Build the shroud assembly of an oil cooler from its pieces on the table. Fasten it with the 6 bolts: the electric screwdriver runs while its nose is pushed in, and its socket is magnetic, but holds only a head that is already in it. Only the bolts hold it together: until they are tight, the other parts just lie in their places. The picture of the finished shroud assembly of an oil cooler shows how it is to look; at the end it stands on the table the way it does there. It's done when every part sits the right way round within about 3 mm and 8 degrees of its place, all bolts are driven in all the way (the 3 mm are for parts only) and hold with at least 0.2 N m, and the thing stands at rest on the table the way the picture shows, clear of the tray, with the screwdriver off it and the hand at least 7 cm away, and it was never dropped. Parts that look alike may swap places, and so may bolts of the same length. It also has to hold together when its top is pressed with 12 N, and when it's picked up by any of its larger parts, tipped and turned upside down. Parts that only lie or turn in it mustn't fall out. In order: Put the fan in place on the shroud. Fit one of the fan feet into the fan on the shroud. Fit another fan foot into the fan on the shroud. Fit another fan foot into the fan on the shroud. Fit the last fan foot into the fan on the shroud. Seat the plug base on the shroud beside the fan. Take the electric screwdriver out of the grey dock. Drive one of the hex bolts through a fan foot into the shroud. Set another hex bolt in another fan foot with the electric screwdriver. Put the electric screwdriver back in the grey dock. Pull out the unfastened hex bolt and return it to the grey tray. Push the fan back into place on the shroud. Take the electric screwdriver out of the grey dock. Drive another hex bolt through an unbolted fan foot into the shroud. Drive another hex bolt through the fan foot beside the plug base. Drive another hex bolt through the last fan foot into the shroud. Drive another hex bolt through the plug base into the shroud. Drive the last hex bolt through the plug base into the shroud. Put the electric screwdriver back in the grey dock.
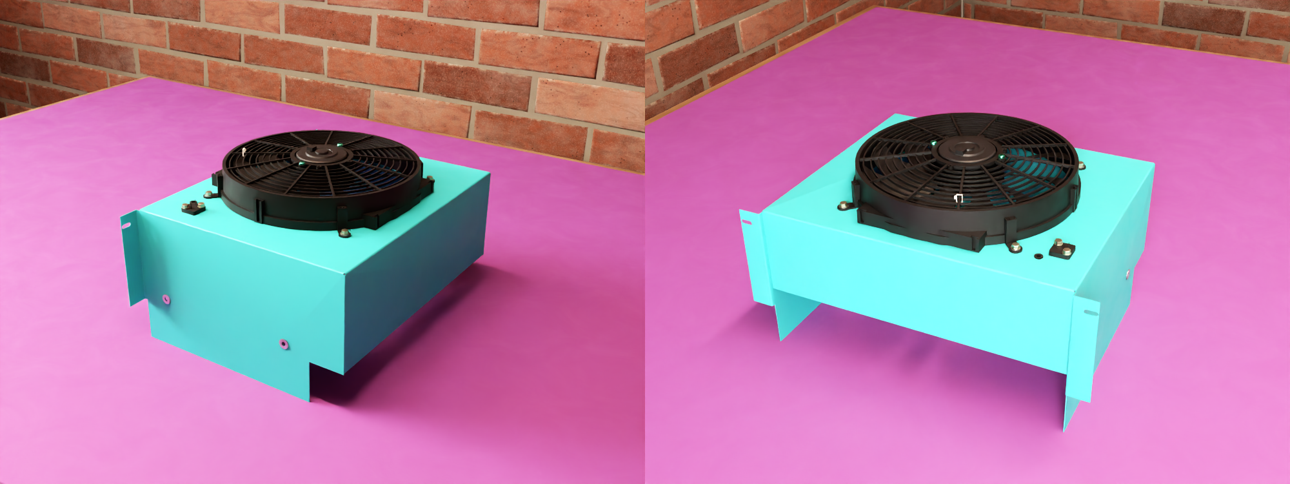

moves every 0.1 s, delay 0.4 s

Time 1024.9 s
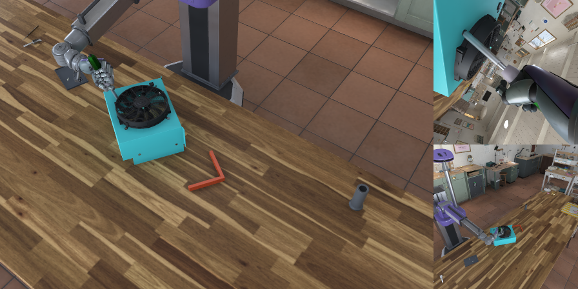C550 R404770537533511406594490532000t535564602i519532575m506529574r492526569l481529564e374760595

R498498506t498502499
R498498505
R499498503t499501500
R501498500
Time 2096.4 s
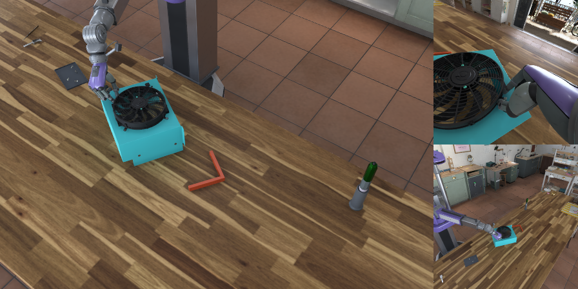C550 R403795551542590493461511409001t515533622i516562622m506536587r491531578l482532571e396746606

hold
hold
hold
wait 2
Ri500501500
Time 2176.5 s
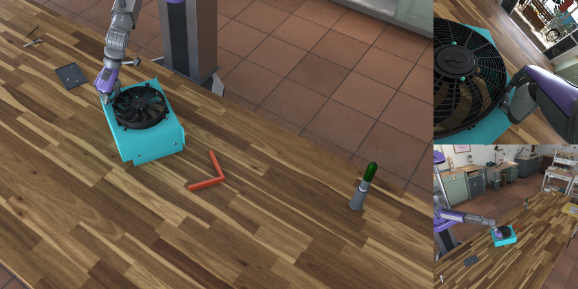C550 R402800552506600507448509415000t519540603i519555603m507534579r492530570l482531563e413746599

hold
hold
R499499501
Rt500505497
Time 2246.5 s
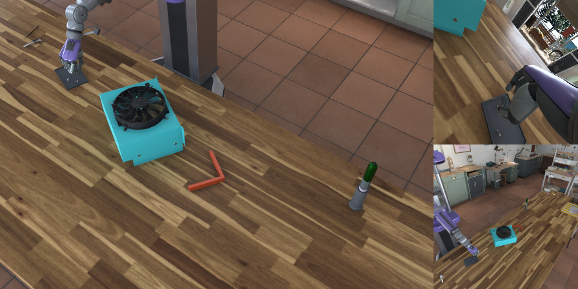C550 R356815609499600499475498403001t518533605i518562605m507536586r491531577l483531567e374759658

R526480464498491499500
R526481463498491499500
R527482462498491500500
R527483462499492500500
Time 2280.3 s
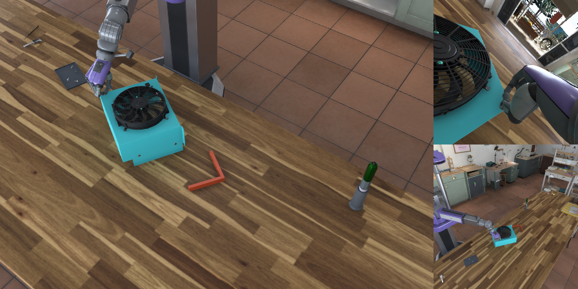C550 R391796560501600498451499413000t518542603i520551603m507533574r492529567l483531559e405745614

R475511536
R475514535t500505496
R475517533501500500500
R475518533
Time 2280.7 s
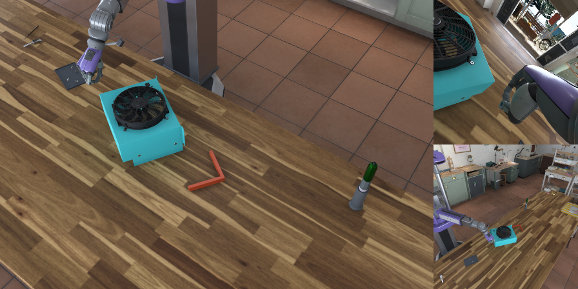C550 R381797576500600498452498413000t518542603i520551603m507533574r492529567l483531559e397746629

R476519532502501500500
R477520532
R477522532
R477522531501500500500
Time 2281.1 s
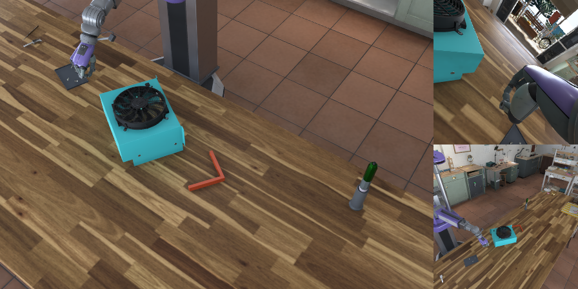C550 R370804590501600498452499413000t518542603i520551603m507533574r492529567l483531559e389752642

R478523531
R479524531
R480526529501501500500
R481528527
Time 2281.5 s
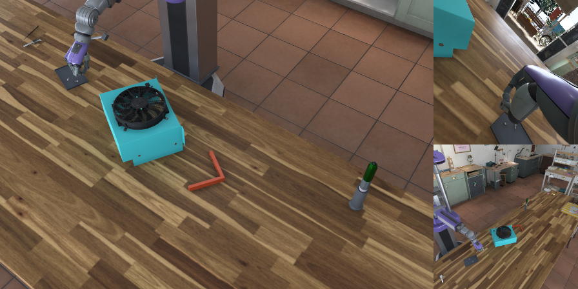C550 R361813603501600499451500413000t517542603i520551603m507533574r492529567l483531559e382759652

R485526522500500500500
R491522515499500501500
R496517508
R498512503
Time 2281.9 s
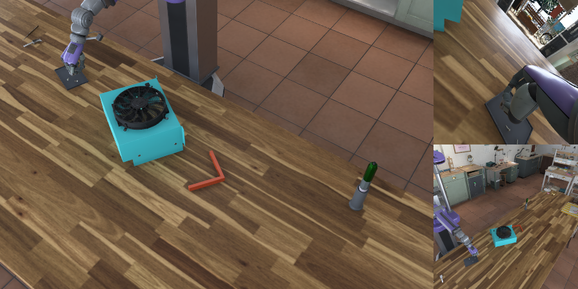C550 R352824616501600500451501413000t517542603i520551603m507533574r492529567l483531559e375767662

R499506501500500500500
R500502500
hold
hold
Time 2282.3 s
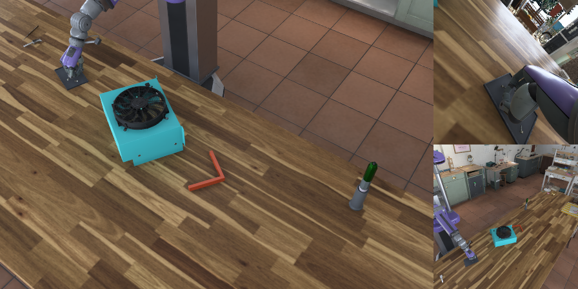C550 R349833621501600499450500413000t517542603i520552603m507533574r492529567l483531559e373774666

hold
hold
hold
hold
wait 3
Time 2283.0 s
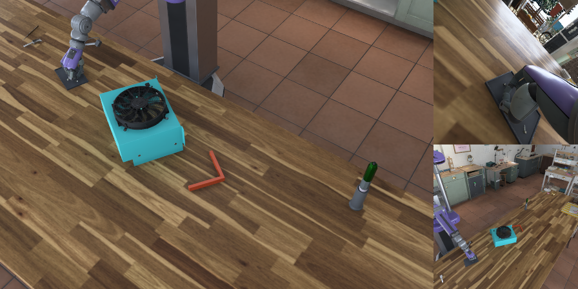C550 R349834621501600499450500413000t517542603i520552603m507533574r492529567l483531559e373774665

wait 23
R499500501
hold
hold
hold
hold
R500500500
hold
Rt500504497i500499499
R500499501t500501499i500499500
Rt500499500i500501500l499500500
Rl499500500
Rt500498500l501500500
Rt500495501i499506502m500501503r500500503l501500504
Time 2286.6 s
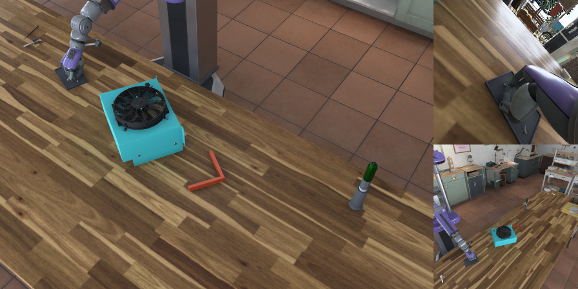C550 R349835621501600499451500413000t517542603i520552603m507533574r492529567l483531559e373775665

Rt500495501i499507502m500502505r500501507l500501505
Ri499505501m500502506r500501507l500501505
Rt500499500m499502505r500502506l500501505
Rt500501500r500501504l500501505
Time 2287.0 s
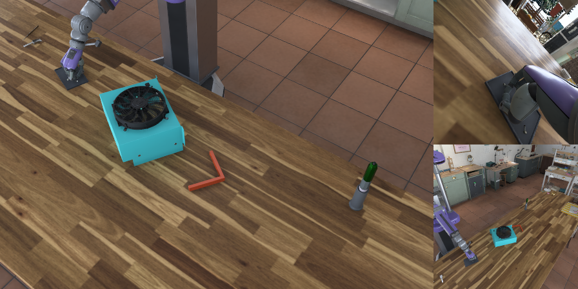C550 R349835621501600499450500413000t517540603i520553603m507533574r491529567l482531559e373775665

Rt500498500i500502500m500501503r500501503l500501505
Rm500501503
Ri500502500r500500501
Rm500501502
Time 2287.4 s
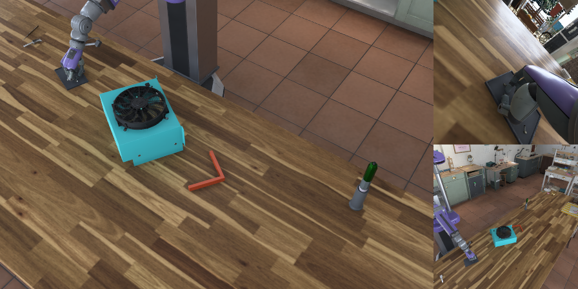C550 R349835621501600499450500413000t517536604i519559604m506535581r491531575l482532566e373775665

Rt500499500m500500502l500500501
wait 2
Rm500500501
hold
Rt501499501
hold
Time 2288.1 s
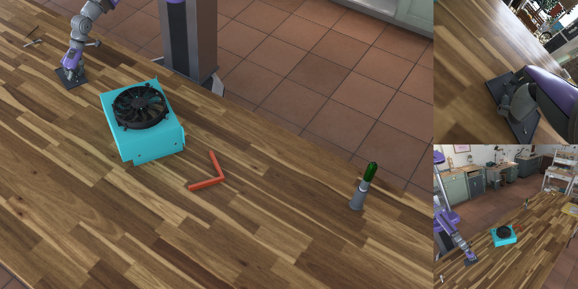C550 R349835621501600500451500413000t518534604i519561604m506536586r491531578l482532570e373775665

hold
Rt500498501
R500496501
R500491501
R498486502t500501500
R496484502
R496487501
R498493500
hold
R500499501
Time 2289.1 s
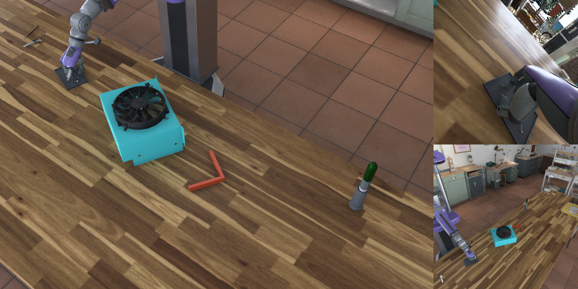C550 R348831621501600500450500413000t518533605i519561604m506536586r491531578l482532570e373771666

hold
hold
hold
hold
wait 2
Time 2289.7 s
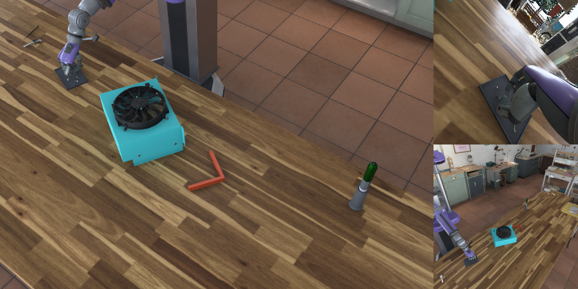C550 R348828621501600499450500413000t518534604i519561604m506536586r491531578l482532570e372769666

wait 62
R500499500
R499494494
R498487487
R497482481
R496479477
R496480478
R497483482
R499490489
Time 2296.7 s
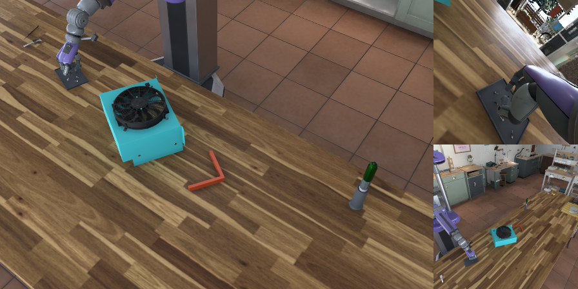C550 R347824616501600500451500413000t518534604i519561604m506536586r491531578l482532570e372766662

hold
R500499500
hold
hold
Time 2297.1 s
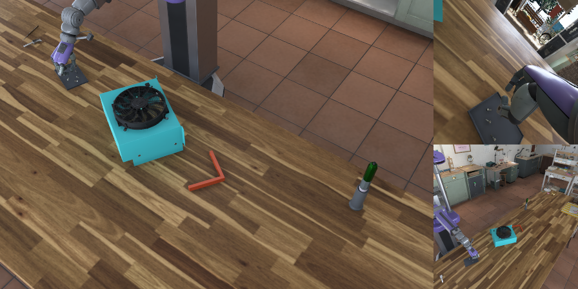C550 R346817608501600500450500413000t518534604i519561604m506536586r491531578l482532570e370761654

hold
Rt500501499i500499501
Rt500504496i499500507
Rt501507491i499492513
Rt502509481i499493514l499500501
Rt503507482i500492507
Ri500494501
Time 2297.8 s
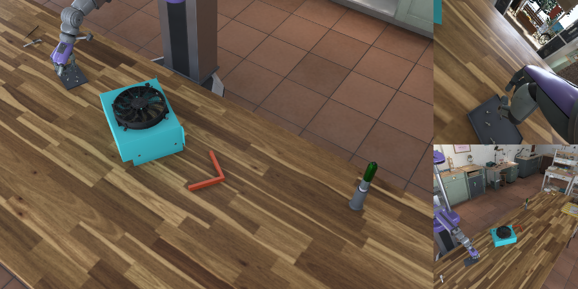C550 R346817608501600499450500413000t518535603i519561607m506536586r491531578l482532570e370761654

Rl499500500
Rt500501496i500496499
Ri500499500
hold
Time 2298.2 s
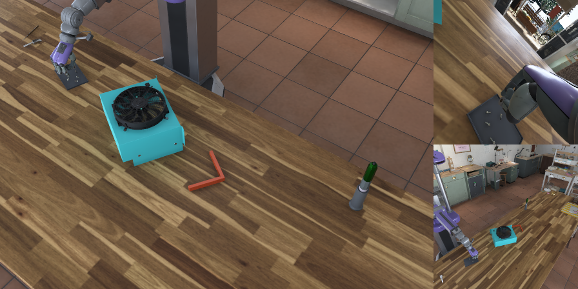C550 R346817608501600499450500413000t521544584i518552620m506536586r491531578l481532571e370761654

Rm500500501
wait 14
R502497499499499500500
R511493494498494499500
R522489489496489499500
R531485484493485498500
R537483481492483498500
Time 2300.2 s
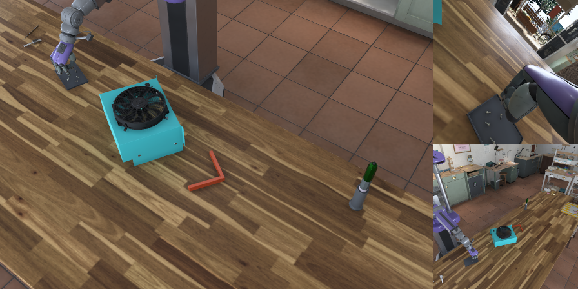C550 R346817608501600499451500413000t521544581i518550619m506536586r491531578l480532571e370761654

R539482480491482498500
R540482480491482498500
R539482480490482498500
R539482480490482498500
